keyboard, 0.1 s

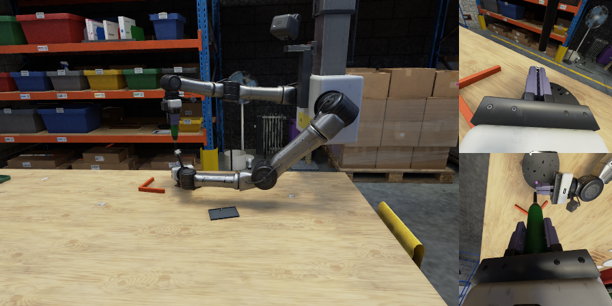R -266 265 1316, -2 100 -1, 56 0 -83, 30. L -259 483 1306, -41 0 91, 91 0 41, 2. Base. Camera 583, -1 31 95, 100 3 0

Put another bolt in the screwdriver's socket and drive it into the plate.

R> x30 L> a1 w1
